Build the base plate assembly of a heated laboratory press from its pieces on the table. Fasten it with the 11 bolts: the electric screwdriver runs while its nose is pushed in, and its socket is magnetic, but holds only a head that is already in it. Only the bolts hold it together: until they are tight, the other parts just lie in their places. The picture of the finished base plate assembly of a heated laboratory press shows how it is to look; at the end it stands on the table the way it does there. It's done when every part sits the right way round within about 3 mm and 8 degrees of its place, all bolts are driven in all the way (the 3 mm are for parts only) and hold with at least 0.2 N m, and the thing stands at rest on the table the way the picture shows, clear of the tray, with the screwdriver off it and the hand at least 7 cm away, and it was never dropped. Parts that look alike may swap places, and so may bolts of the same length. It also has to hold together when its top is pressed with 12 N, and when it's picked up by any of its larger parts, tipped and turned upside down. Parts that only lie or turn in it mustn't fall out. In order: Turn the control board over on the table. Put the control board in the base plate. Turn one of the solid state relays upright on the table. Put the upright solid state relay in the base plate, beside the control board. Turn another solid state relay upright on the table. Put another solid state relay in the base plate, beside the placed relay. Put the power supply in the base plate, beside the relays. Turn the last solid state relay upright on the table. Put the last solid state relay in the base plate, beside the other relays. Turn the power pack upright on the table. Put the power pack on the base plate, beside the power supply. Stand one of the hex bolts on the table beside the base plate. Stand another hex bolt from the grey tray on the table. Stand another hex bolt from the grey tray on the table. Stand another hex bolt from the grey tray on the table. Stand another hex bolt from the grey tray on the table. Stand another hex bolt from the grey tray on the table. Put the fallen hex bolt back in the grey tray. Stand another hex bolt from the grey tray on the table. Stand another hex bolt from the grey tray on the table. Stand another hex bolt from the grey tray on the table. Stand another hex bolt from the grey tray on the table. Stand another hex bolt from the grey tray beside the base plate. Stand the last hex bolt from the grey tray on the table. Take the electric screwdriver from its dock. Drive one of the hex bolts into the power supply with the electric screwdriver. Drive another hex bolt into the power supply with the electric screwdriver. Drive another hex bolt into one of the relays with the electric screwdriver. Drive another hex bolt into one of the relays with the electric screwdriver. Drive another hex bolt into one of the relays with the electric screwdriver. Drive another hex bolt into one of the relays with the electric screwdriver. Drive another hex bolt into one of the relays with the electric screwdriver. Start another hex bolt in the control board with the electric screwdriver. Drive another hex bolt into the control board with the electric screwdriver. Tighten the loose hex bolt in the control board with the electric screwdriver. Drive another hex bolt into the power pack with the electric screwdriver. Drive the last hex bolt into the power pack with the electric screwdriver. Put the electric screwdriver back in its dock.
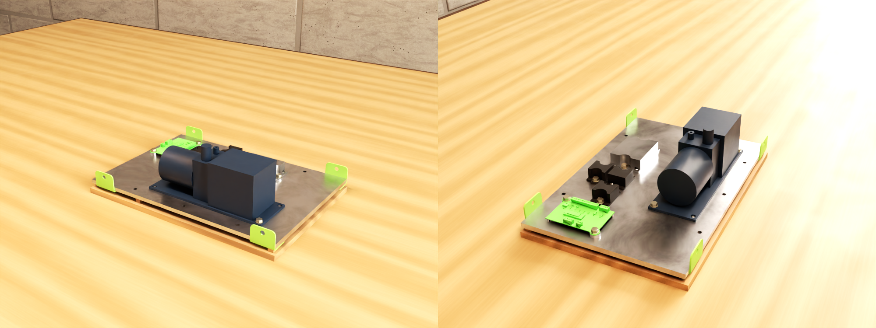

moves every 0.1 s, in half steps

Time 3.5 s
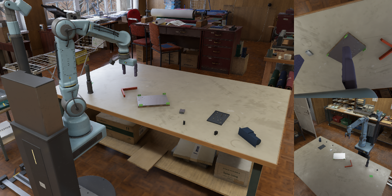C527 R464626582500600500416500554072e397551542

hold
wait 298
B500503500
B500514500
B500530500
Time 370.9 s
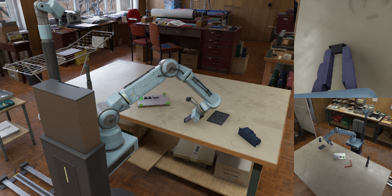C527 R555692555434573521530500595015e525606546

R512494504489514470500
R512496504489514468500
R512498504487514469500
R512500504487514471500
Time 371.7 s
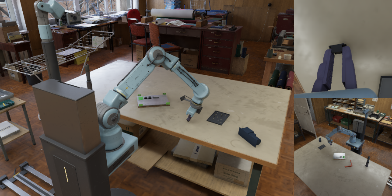C527 R561692557477597512550501586015e509594559

R513500502484514472500
R511502500484514472500
R511500502482514473500
R511500502480514475500
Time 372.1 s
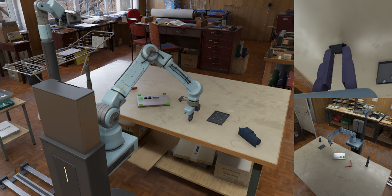C527 R564692557498600501560500580015e500593568

R513502500480514475500
R513500500480514473500
R511502500478514474500
R511502502479514476500
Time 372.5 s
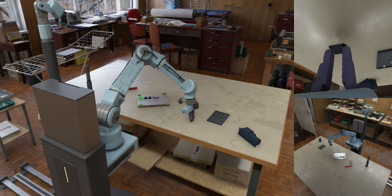C527 R566692557517597484568500574015e492597579

R511502500479514476500
R510504499477514476500
R510506499477514478500
R511508500477514478500
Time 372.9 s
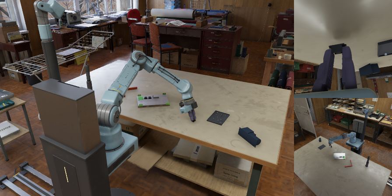C527 R569693557530589466576500566015e483609591

R508510499478512480500
R506510500482510485500
R504510501488506491500
R502506499494504496500
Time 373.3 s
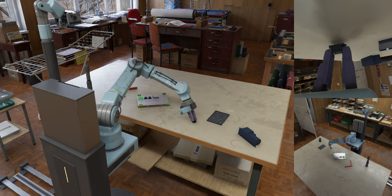C527 R570695557536581454580500561015e478622599

R500502500
hold
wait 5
R500502500
hold
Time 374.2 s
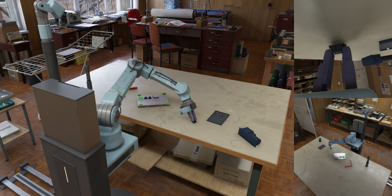C527 R570695557535581453580500560015e478624600

R500504500
R500504500e498512505
R500506500
R498506501
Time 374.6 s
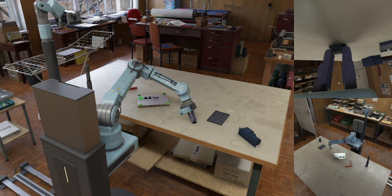C527 R570696557535581453580500560015e478625600

R500506500
R500506500
R500500500
hold
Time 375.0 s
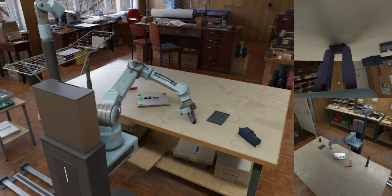C527 R570696557536581453580500560015e478626601

hold
hold
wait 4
R500500500500500500515
R500500500498500501507
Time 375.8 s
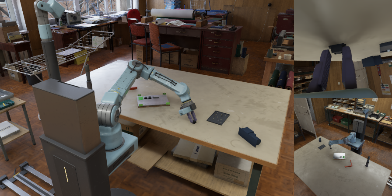C527 R570696557535581453580500560027e478626600

hold
hold
R501496502
R500486506
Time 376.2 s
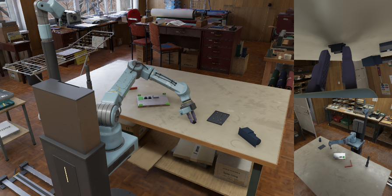C527 R570696557535581453580500560022e478626601

R497474510
R496468506
R499468503
R500478500
